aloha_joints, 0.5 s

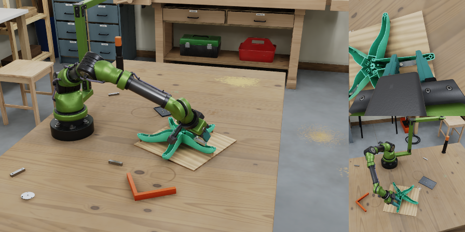R joints 47 60 47 75 -14 67 -101, 534 -44 77, 20 65 -74, 90 -42 -12, 38. Camera 788 -1380 809, -23 87 -44, 97 25 -1
[0.825, 1.043, 0.824, 1.312, -0.249, 1.162, -1.768, 0.40]

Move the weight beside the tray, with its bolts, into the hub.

[0.804, 1.071, 0.816, 1.309, -0.245, 1.126, -1.758, 0.37]
